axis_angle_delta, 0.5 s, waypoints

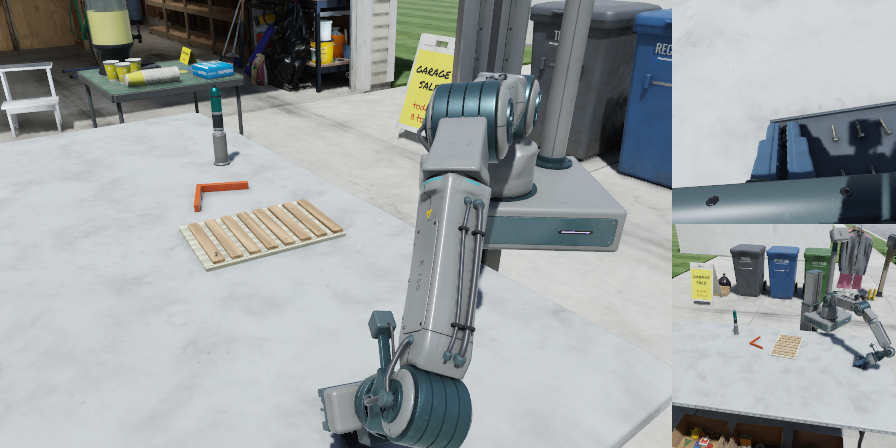R 546 -280 28, -69 -39 -61, -42 90 -11, 5. Base. Camera 1093 -254 556, -89 -5 -44, -6 100 0

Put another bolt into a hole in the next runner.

position: -7.4 -4.6 4.3; rotation: 0.25 -0.65 -0.71 21.6; gripper: 0.0
base: 0.0 0.0 0.0
